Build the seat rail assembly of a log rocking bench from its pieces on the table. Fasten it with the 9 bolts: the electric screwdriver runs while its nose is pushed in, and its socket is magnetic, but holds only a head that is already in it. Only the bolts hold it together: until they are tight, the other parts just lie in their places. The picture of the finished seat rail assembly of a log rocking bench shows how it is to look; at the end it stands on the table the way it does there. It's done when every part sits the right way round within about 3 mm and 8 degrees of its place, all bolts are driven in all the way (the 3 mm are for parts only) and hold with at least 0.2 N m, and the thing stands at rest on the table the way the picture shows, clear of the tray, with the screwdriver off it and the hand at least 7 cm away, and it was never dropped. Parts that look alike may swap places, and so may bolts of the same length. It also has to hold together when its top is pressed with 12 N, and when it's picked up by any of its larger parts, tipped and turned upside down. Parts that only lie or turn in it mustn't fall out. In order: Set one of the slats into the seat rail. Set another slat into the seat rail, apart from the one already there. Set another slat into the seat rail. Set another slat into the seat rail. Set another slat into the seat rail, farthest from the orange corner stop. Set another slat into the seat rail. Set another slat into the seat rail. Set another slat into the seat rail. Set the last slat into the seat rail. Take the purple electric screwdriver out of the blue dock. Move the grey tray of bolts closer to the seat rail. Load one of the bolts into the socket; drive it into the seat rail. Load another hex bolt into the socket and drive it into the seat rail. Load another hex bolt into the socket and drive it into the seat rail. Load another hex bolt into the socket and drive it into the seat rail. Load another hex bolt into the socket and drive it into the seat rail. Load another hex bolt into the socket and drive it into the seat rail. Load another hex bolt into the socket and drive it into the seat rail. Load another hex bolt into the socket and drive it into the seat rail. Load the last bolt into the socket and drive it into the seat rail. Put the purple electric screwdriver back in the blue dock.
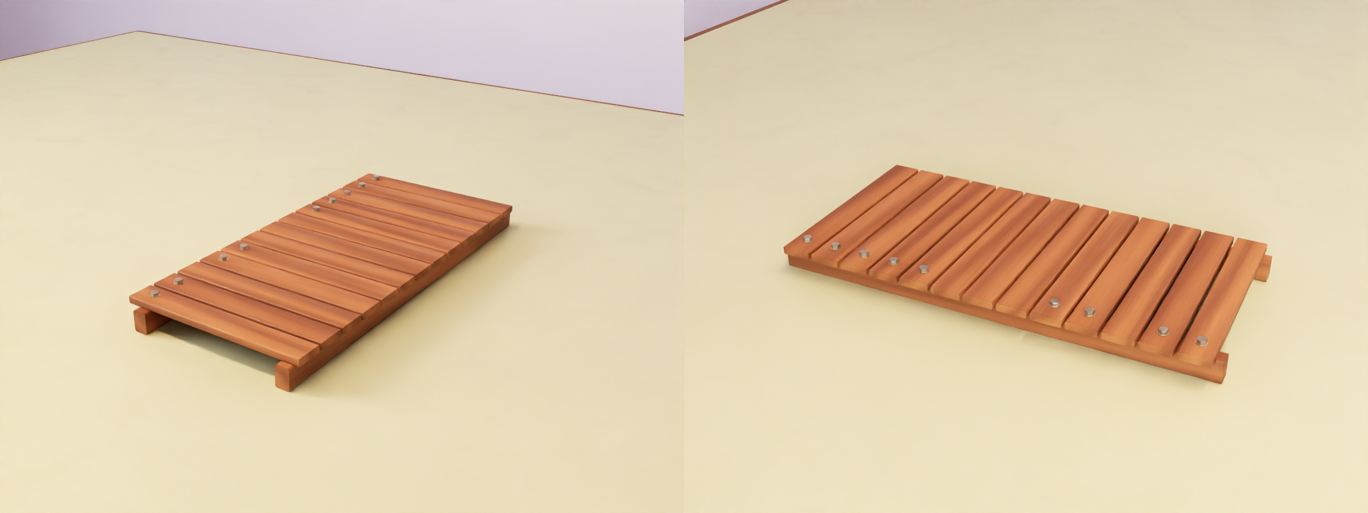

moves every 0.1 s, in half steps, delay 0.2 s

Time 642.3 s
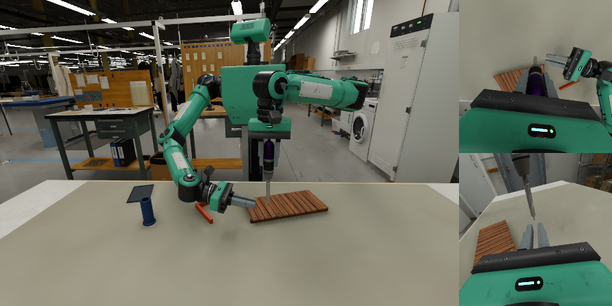C520 R515595400596516478477501403008e429569499 L528561399500600499402501521029e607520449

R563514539505484515500 L577516550500490500500
R573520550505480522500 L580518552502488501500
R580522557505476526500 L581520555502486501500e587516530
R582524558504474531500 L581520555501486498500
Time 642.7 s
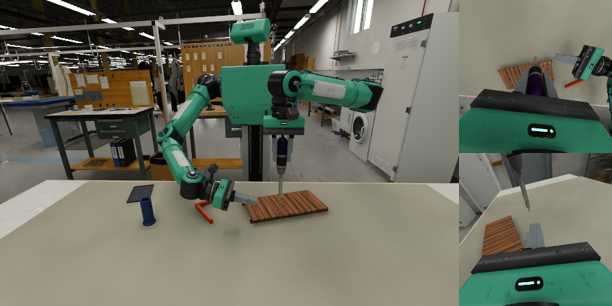C520 R523598407596525487486502401000e431567497 L542564408500600499401500515029e625524454

R582526561504474535500 L581522555501486498500
R581528560500476538500 L582522553500486500500
R580526557498480537500 L581520555500486500500
R581526555495484535500 L579522554501486498500
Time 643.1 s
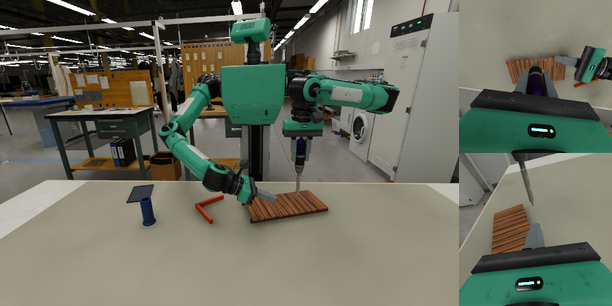C520 R541604419588547505504504400000e438558489 L559569419500600499400500505029e644527462

R579526554493486534500e561454463 L578526553501488498500
R572530547491490530500 L568530547500490500500e564502552
R557536538491494522500 L549540535500492500500
R540542527493496515500 L528544522
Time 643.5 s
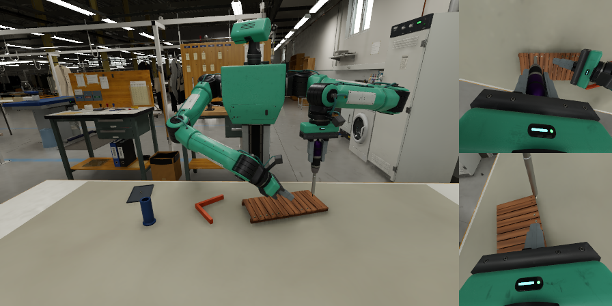C520 R556609429575565512514503401000e447551483 L574574428501600499400500496029e656528471

R518540513497498508500 L510540511501498498500
R504534505 L502526504
R498522503 L498512503
R498512503
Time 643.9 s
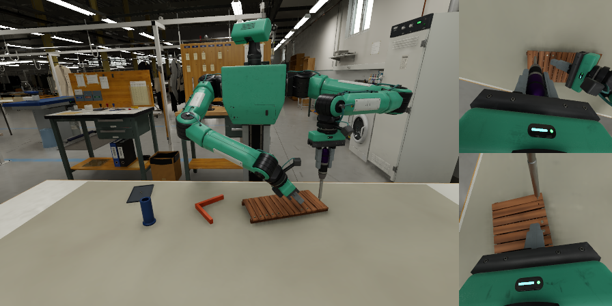C520 R565619434566575512517501401000e457551480 L582584433501600499400501492029e663531478

R500504504
R500504504
R500506504
hold
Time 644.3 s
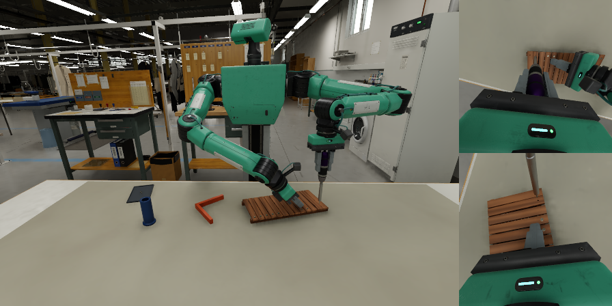C520 R565621434566574511517500401000e457552481 L582585434501600499400501492029e663531478

hold
hold
hold
hold
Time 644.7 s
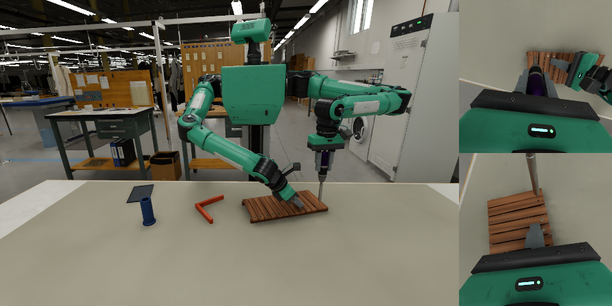C520 R565621434566574512517500401000e457552481 L582585433501600500400501492029e663531478

hold
hold
hold
hold
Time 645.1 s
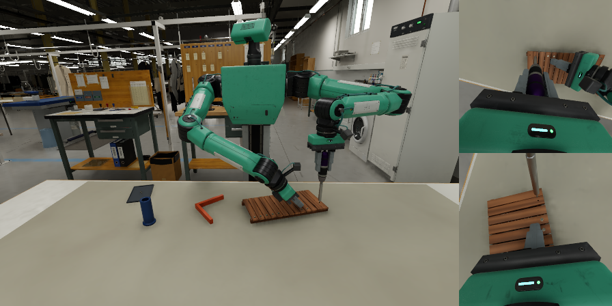C520 R565621434566574512517500401000e457552481 L582585433501600500400501492029e663531478

hold
hold
hold
hold
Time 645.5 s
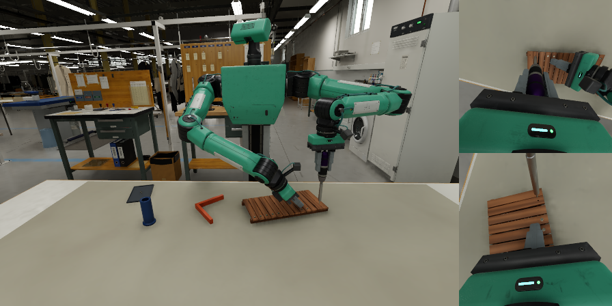C520 R565621434566574512517500401000e457552481 L582585433501600500400501492029e663531478

hold
hold
hold
hold
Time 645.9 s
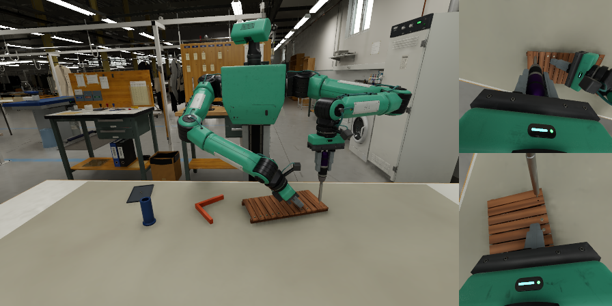C520 R565621434566574512517500401000e457552481 L582585433501600499400501492029e663531478

hold
hold
hold
L499498502
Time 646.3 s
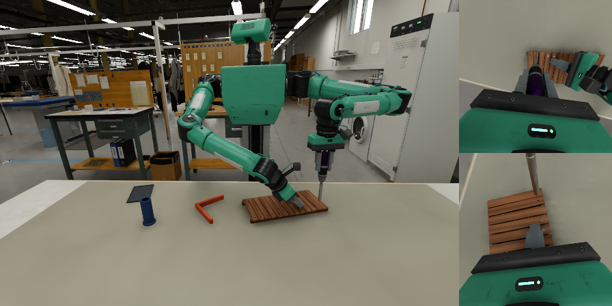C520 R565621434566574512517500401000e457552481 L582585433501600499400501492029e663531478

L499504502
L499508502
L499508502
L499506502
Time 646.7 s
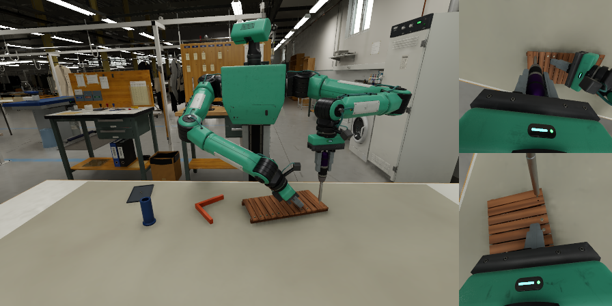C520 R565621434566574512517500401000e457552481 L582586433501600500400501492029e663531478

L499502502
L499500502
L499500502
hold
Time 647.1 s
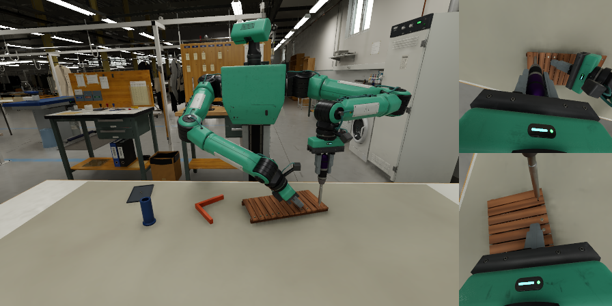C520 R565621434566574512517500401000e457552481 L582587433501600499400501492029e663532478

hold
hold
hold
hold
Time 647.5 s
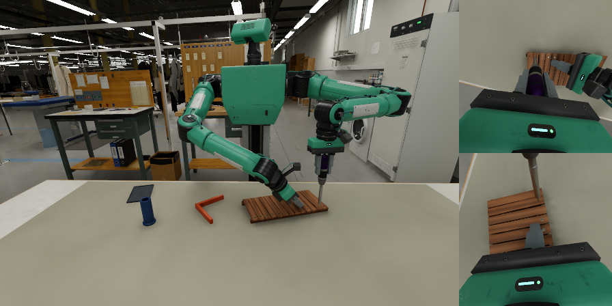C520 R565621434566574512517500401000e457552481 L582588433501600499400501492029e663532478

hold
hold
hold
L499498502
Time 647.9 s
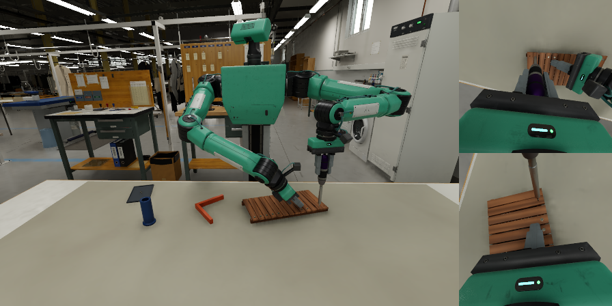C520 R565621434566574512517500401000e457552481 L582588433501600499400501492029e663532478

L498502503
L498504503
L499502502
L499500502
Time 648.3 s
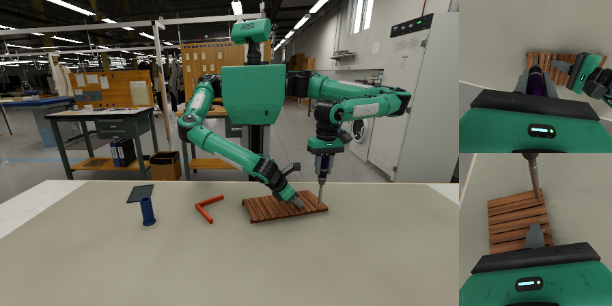C520 R565621434566574512517500401000e457552481 L582588433501600500400501492029e663532478

hold
L497500501
hold
hold
